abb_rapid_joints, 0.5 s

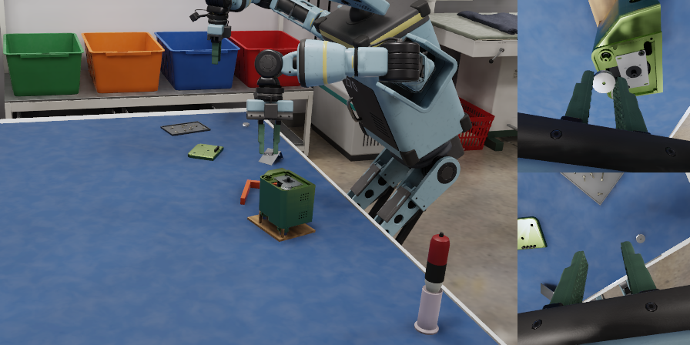R joints 152 53 -111 103 -71 91 -109, 498 -302 254, 1 -1 -100, -42 -91 0, 39. L joints 149 54 -122 88 -87 88 105, 561 437 202, 5 25 -97, -97 25 1, 23. Torso joints 366. Base. Camera 1135 2007 807, -31 -88 -37, -95 31 5
T_ROB_R: MoveAbsJ [152.0,53.4,-110.8,102.8,-70.9,91.2,-108.7], vmax, fine, tool0;
T_ROB_R: g_MoveTo 38.5;
T_ROB_L: MoveAbsJ [149.1,54.1,-121.6,88.4,-87.5,88.1,105.4], vmax, fine, tool0;
T_ROB_L: g_MoveTo 23.3;
Set_torso [366.4];
Set_base [0.0,0.0,0.0];

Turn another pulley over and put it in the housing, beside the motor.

T_ROB_R: MoveAbsJ [151.7,53.4,-110.9,102.9,-71.0,91.0,-108.7], vmax, fine, tool0;
T_ROB_L: MoveAbsJ [143.5,55.8,-119.7,89.2,-91.1,85.5,106.3], vmax, fine, tool0;
T_ROB_L: g_MoveTo 0.0;
Set_torso [368.2];
Set_base [0.0,0.1,0.0];
